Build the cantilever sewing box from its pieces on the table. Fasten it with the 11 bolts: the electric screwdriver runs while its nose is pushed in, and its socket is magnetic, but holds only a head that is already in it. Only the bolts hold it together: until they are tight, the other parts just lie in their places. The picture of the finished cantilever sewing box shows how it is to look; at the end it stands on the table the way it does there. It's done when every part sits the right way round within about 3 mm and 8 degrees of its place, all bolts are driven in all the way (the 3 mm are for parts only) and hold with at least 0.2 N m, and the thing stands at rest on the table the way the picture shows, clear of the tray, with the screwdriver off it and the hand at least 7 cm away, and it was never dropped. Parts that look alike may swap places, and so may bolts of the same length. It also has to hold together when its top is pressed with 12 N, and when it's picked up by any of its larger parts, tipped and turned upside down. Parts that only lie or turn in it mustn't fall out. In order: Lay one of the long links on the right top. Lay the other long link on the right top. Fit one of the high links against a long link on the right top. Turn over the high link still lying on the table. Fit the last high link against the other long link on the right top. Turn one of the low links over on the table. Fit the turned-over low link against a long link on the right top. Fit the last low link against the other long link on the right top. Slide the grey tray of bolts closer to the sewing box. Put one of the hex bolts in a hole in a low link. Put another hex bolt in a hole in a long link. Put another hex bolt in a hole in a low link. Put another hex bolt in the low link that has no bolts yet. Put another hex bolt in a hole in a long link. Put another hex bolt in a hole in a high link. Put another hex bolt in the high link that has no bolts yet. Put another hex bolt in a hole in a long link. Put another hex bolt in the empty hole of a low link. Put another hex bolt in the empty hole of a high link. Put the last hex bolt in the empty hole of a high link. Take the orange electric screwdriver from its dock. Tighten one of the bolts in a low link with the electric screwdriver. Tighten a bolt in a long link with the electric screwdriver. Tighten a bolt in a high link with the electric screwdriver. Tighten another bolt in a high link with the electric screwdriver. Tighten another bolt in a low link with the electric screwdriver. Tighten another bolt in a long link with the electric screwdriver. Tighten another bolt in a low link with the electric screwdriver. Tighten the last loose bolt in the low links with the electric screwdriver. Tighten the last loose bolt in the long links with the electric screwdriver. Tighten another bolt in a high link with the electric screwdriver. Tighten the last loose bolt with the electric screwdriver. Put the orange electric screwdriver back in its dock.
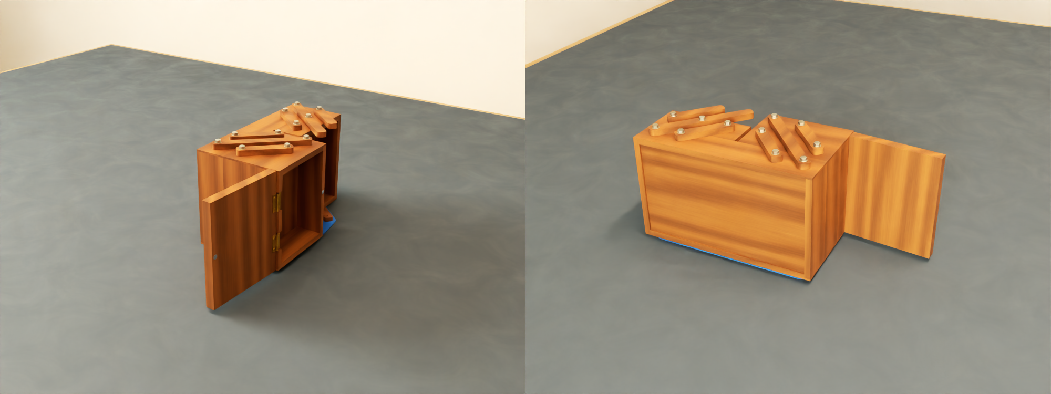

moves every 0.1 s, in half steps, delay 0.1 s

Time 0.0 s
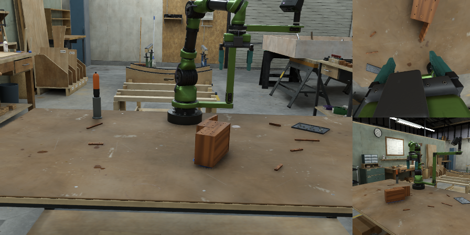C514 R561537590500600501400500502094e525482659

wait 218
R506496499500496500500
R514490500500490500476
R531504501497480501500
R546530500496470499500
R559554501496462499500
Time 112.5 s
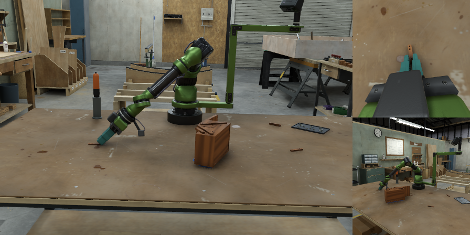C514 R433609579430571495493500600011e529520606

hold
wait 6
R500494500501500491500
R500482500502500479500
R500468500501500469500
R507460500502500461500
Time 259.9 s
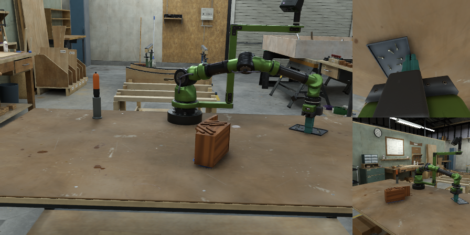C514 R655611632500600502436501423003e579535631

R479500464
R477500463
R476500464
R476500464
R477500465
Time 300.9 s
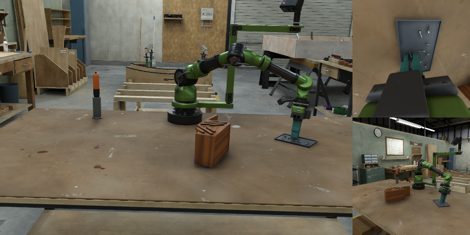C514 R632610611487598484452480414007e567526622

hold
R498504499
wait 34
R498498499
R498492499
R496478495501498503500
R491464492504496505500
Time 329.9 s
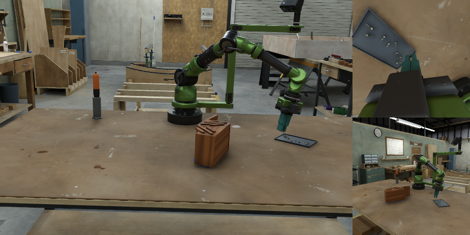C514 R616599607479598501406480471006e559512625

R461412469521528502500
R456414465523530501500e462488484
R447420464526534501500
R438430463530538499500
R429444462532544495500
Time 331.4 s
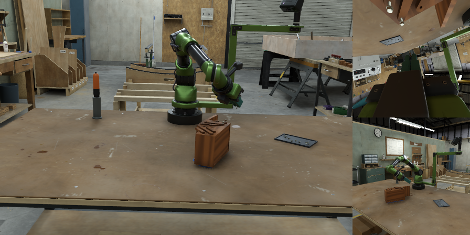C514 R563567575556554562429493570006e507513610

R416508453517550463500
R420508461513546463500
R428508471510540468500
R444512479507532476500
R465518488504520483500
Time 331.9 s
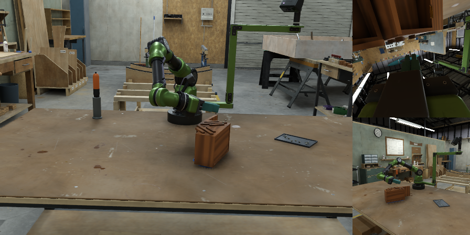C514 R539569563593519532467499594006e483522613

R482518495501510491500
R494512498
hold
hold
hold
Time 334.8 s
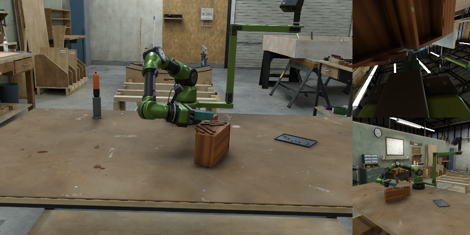C514 R537574555596513526474499596006e483529609

hold
R500502500
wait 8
R500502500
hold
R500502500
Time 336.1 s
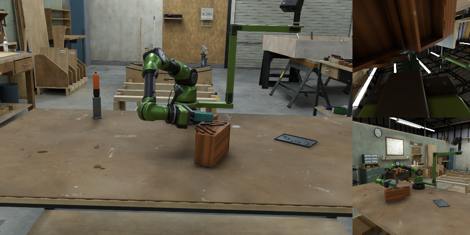C514 R537575555596513526474499596006e483530608

R500502500
hold
R498502499
R498502499
R500504500
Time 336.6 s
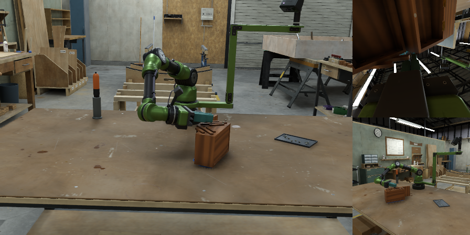C514 R537575554596513526474499596006e483531608

hold
hold
R500502500
hold
R500502500
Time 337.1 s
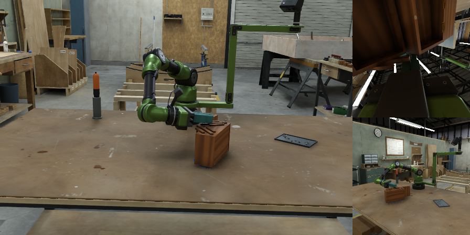C514 R537576554596513526474499596006e483531608

R500502500
hold
R500502500
R500502500
R500502500
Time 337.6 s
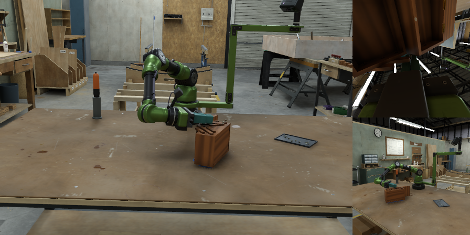C514 R537576554596513526474499596006e483532608

R500502500
hold
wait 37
R500502500500500500515
R500502500500500500507
hold
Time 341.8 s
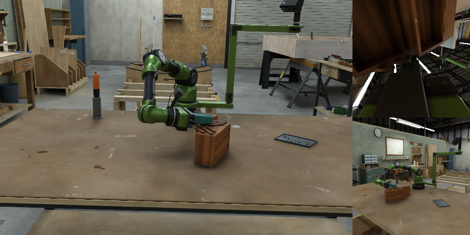C514 R537577554596513526474499596006e483532608

hold
hold
hold
hold
R500492500
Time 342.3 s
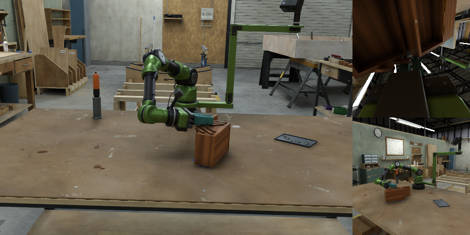C514 R537577554596513526474499596013e483532608

R502482501
R506472502499500502500
R514466505499502509513
R534472514498504521500
R556484524496504531500
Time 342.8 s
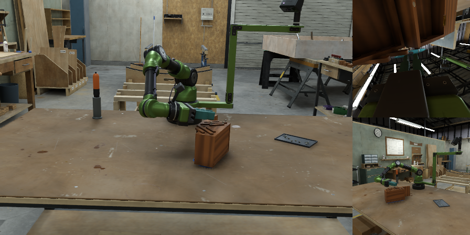C514 R540571555595517525475499597013e486522611

R572490532495506543500
R580492542495508550500
R579494551494506552500
R577494557497506551500
R575494560499506552500
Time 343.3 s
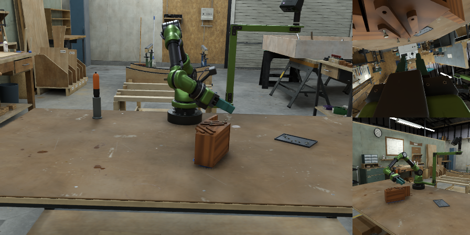C514 R558569565583552519481494598026e502501622

R574494562497504554500
R572496561497504554500
R573498559500504553500
R577500557502504547500
R581500552503506543500
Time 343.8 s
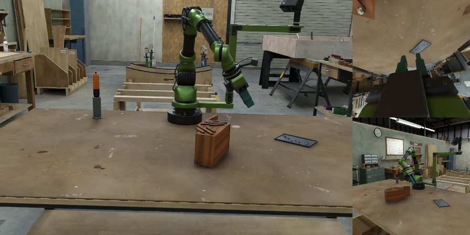C514 R578568581550585515489488599026e522488639

R585504550503506536500
R587508547503506528500
R587514549502508518500
R586522548502508511500
R581536548501508506500
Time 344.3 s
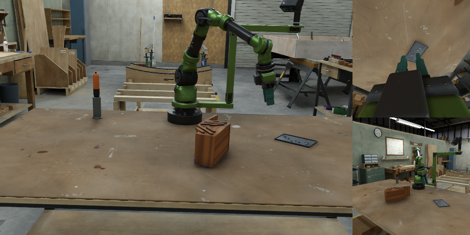C514 R600569594523596515499485599026e537490640

R574550548500508500500
R564566548499508497500
R554578546500506500500e535524487
R546582543500506500500
R541580540501506498500
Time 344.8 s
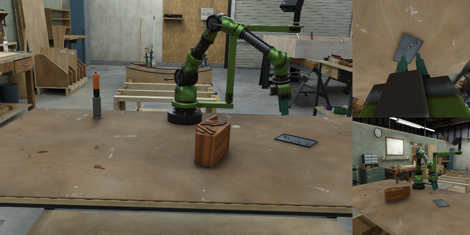C514 R619584607521597514506484599026e548495638

R534572535
R527564528498504499500
R519552518
R510538509500502500500
R505522503
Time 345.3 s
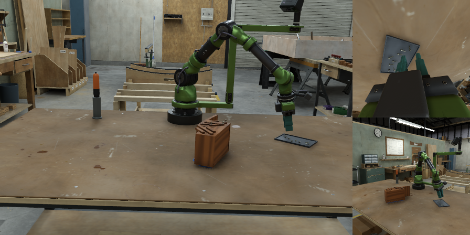C514 R627604615522597513510485598026e558503636

hold
hold
hold
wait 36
R500500500500500500485
R500502500493502500500
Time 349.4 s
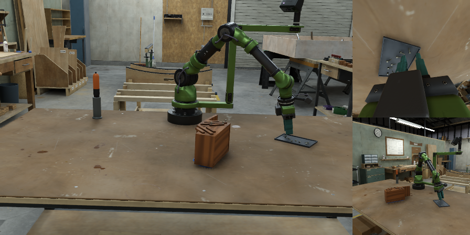C514 R628606616522597513510484598026e559504635

R500502500482502502500
R500502500473504504500
R498502499472504503500
R498502499472504503500e512488539
R499502497471504504500
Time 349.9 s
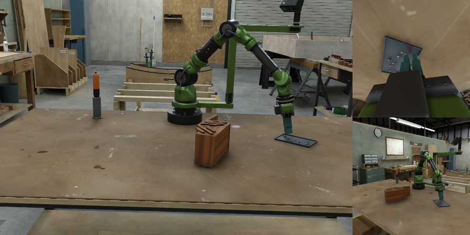C514 R628606616520598494513504599011e561501644

R501502498479504503500e511496527
R502504501
R500508500
R500510500e501506491
R500508500
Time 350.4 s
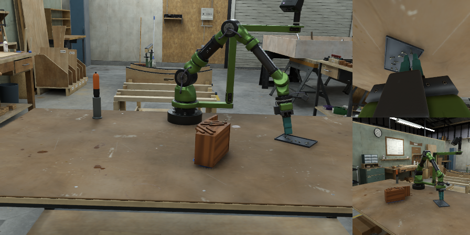C514 R628607616519597482515516598011e564500649

R500508500e499504487
R502508501
R500508500
R500506500
hold
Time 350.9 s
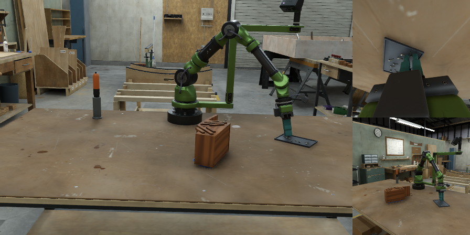C514 R628609616518597482515516598011e564501646

hold
R500502500500500500489
hold
hold
hold
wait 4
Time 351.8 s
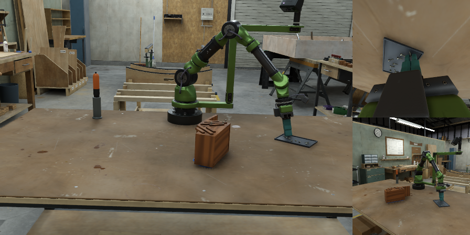C514 R628609616519597482515515598006e564501646

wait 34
R498498499
R498490499
R499476497
R498460496
R489446488
R481434478499502502500
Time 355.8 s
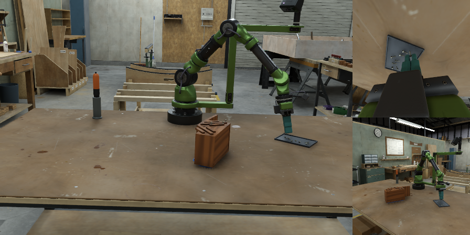C514 R627603615519597482515516598006e559497647

R475422466499504502500
R470414458500504500500
R464412454502504501500
R458414452502504501500
R447422450500506500500
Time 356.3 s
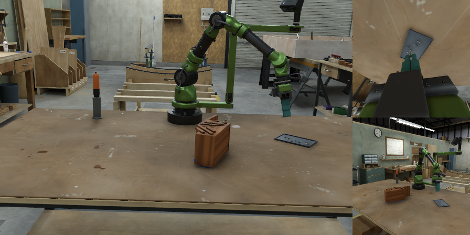C514 R620584606518597481517516597006e549491649

R438434446500506500500
R427450444499506497500
R419466441499506494500
R415480440497506486500
R418490440497506476500
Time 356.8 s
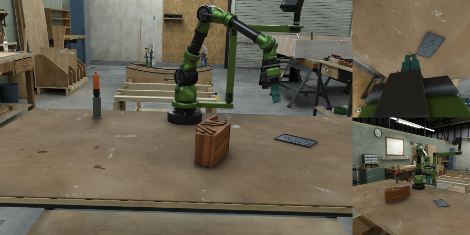C514 R601567590520596480523515596006e534485652

R420496439496504466500
R424500437495502461500
R428502435491502456500
R431502431490502450500
R430502429489502449500
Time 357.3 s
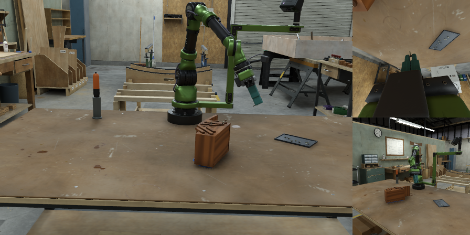C514 R580567573551582475531510595006e522483650

R428504427489502449500e440522438
R428504427487502448500
R425502425485504447500
R422504430484506448500
R416506438485506451500
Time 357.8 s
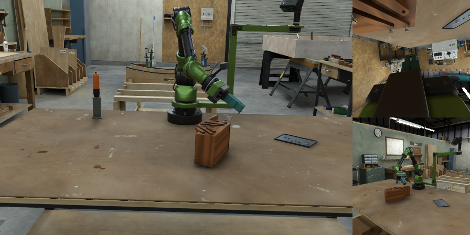C514 R563567556580550467536504593006e508490635

R421506449486506457500
R431506459487504462500
R450510471490504472500
R468518483495502482500
R486516493498502492500
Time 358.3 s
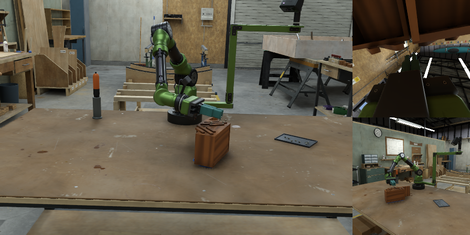C514 R542570543590511458542500591006e487509621

R494508498
R500502500500500500500
R500502500
hold
hold
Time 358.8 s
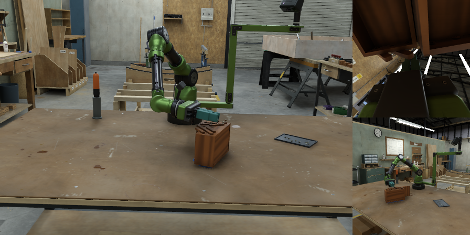C514 R541572542590509458542499591006e486510620

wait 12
R498500496
R495502487
R490504479
R488504478
R487504479
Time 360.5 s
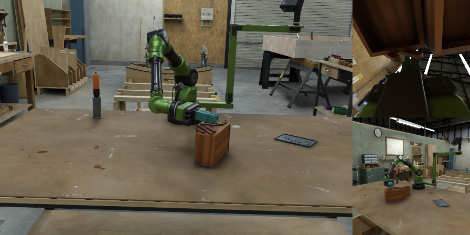C514 R539572539590509458542499591006e486512618

R491508482
R495508487
R496506495
R498506499
hold
